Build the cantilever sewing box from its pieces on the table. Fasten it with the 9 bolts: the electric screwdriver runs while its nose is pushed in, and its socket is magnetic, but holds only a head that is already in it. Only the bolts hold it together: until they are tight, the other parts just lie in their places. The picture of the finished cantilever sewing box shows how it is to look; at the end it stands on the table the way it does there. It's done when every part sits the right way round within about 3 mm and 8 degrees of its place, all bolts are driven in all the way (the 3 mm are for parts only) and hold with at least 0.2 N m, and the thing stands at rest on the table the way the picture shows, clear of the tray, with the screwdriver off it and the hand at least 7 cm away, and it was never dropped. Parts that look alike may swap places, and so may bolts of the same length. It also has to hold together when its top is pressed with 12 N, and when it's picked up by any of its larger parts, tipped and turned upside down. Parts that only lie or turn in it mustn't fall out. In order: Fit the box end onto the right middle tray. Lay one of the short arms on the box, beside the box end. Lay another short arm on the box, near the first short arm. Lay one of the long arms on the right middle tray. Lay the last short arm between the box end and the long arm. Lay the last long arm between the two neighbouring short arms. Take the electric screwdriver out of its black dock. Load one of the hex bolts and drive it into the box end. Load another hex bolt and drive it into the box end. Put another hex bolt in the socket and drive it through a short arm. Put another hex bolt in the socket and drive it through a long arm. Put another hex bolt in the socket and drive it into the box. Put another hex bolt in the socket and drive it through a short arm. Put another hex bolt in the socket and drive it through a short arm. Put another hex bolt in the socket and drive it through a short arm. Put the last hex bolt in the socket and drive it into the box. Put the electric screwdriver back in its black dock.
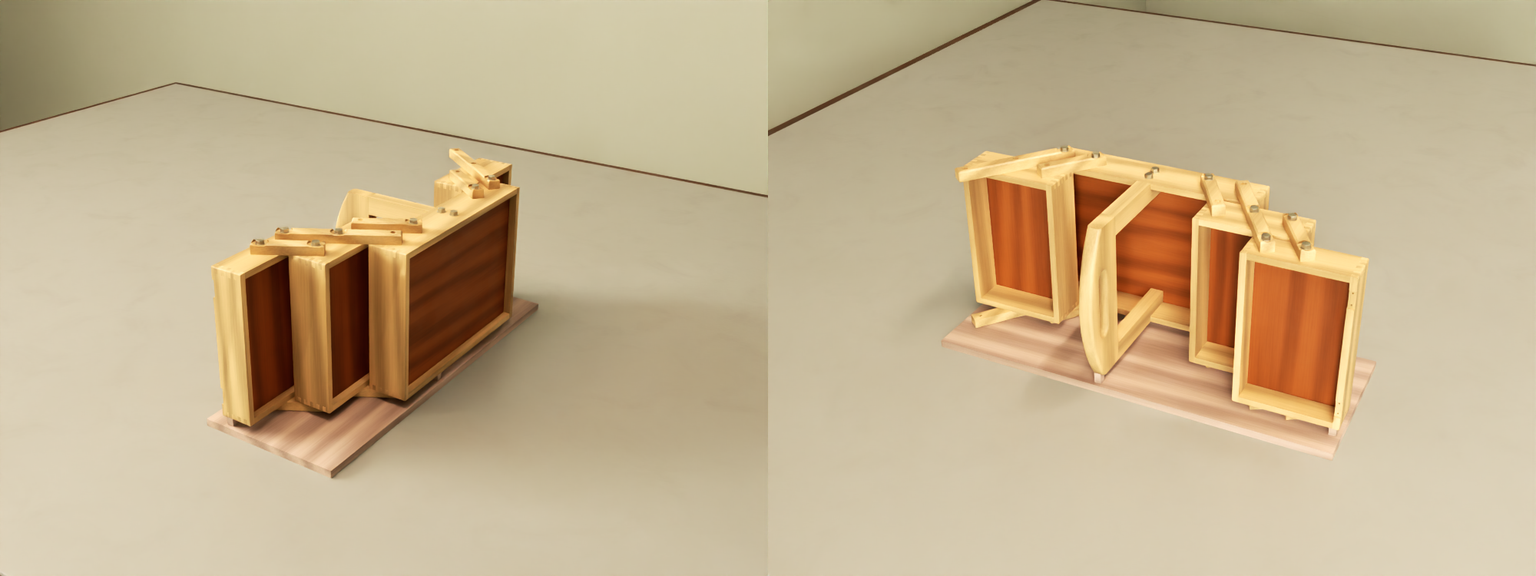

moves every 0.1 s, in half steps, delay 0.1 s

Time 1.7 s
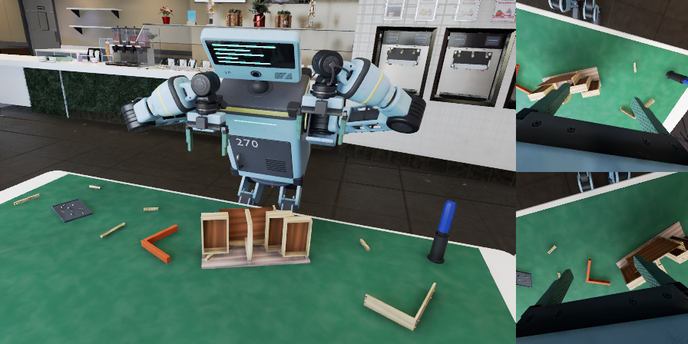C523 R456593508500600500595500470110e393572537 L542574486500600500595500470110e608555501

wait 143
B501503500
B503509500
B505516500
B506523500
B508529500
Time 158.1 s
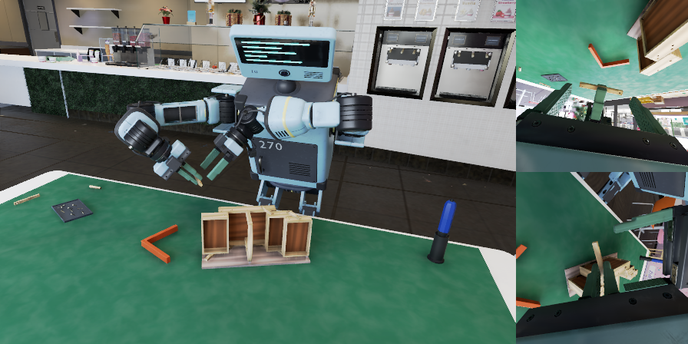C523 R452610488569569520564428528007e391576551 L457604490436572472533492406104e561551475

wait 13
L497502500
L494506498
L488512496
L481516492502498501500
L479518492
L482518495
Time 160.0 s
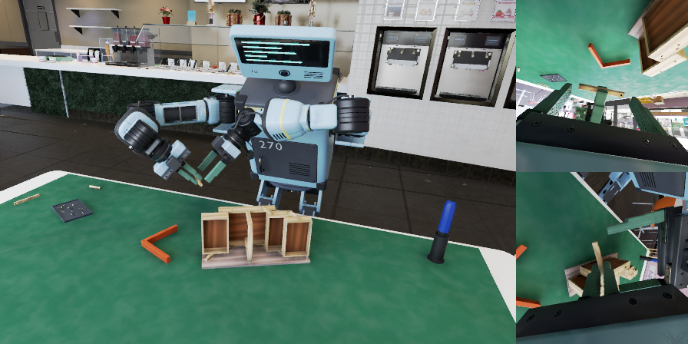C523 R452610488569569520564428528007e391576551 L454607489436572472534493406104e558554475

L488514496
L493508495
L497504498
hold
hold
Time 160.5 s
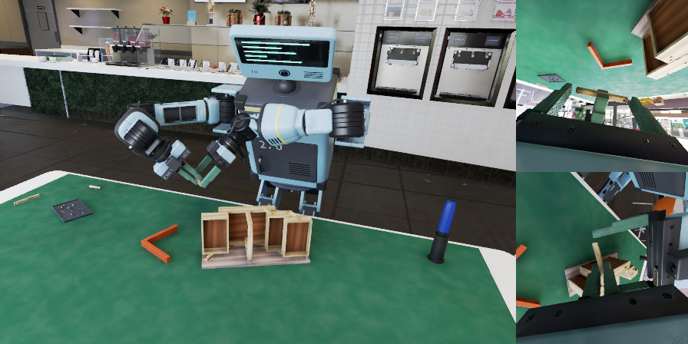C523 R452610488569569520564428528007e391576551 L451610488436572472534493406104e556556475

L500500500500500500460
L500500500500500500460
L500500500500500500460
L500500500500502500490
L500500500500502500490
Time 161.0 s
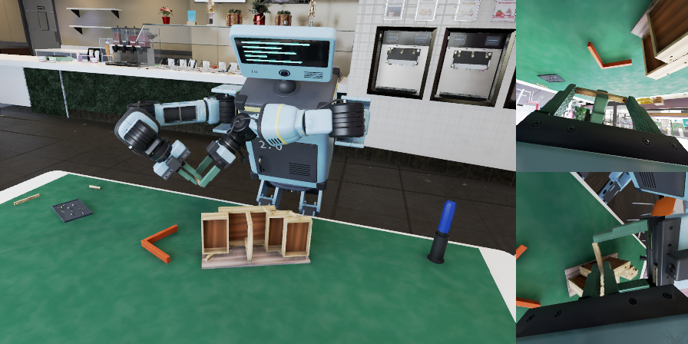C523 R452610488569569520564428528007e391576551 L451610488436572472533493406092e557556475

L499500502500500500490
hold
hold
hold
L502500501
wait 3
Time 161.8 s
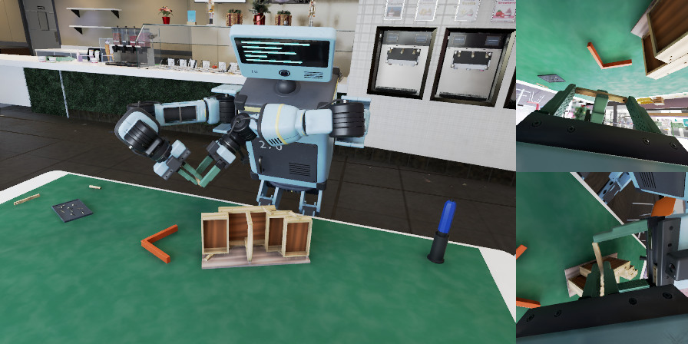C523 R452610488569569520564428528007e391576551 L451610488436572472534493406092e557556475

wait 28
R500500500500500500517
hold
hold
hold
R498500499
R490490498
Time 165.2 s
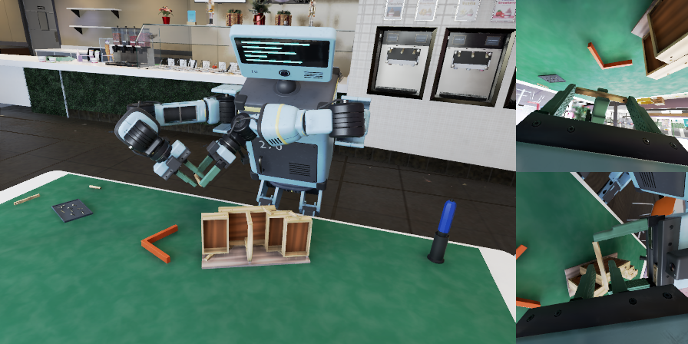C523 R452610488569569520564428528024e391576551 L451610488436572472533493406092e557556475

R476478496
R455472498502504504500
R437476507509510508504 L498500499
R426494529515520513500 L500502490506490499500
R422518548521528519500e474488562 L502502480513478499500
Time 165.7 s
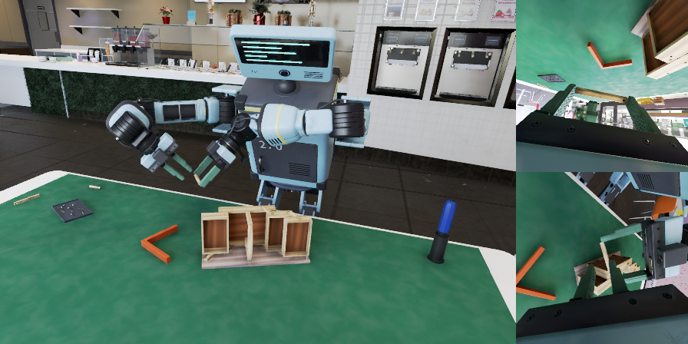C523 R439605490567572519570430518028e389573556 L451610487437572472536495407092e556556475

R420532559523532523500 L502504462522462500500e493504503
R420532559523532523500 L504504449529448501500
R421530557523534523500 L504502445530442499500
R423532558521536522500e486494569 L506504446530440499500
R422534560521536522500 L511508449530438502500
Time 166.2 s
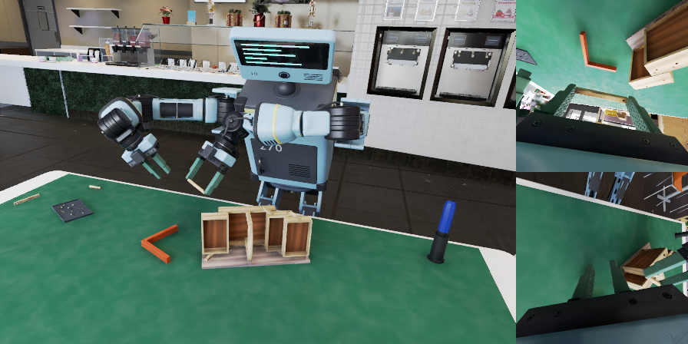C523 R415614507555582514583449476028e383573575 L453611473454581464578517439092e553558476

R417532559520536521505 L515506457530438502500
R418534558518536523500 L519510462532438500500
R420532556517538521500 L516504463529438501500
R422532556517538521500 L518506471527440499500
R424530557515538520500 L519506477527440499500e483504507
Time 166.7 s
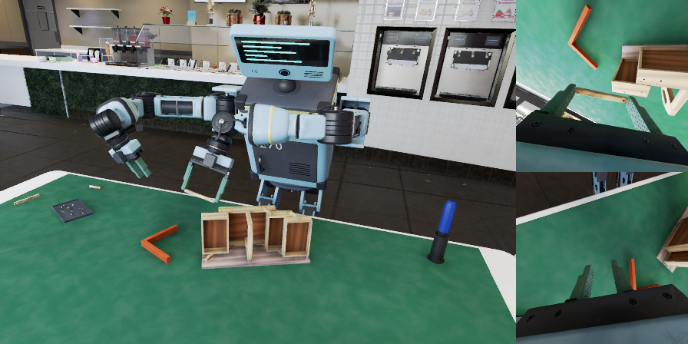C523 R395622521543589512577470444033e382574592 L457613464472590467596527492092e549562477

R426530553513536519500 L521504480527442499500
R423532554511538520500 L520504485528442498500
R422532553511538520500e505512545 L521506488527442497500
R422528553509538518505 L520504489525442496500e483502507
R423528554509538518500 L521500495526442494500
